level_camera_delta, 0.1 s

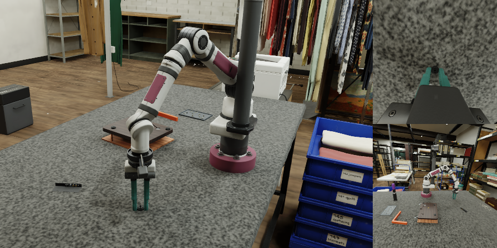R -106 575 842, 0 100 0, 99 0 11, 20. Camera 587, 2 36 93, 100 -4 0

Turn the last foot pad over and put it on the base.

R499491502500500500481
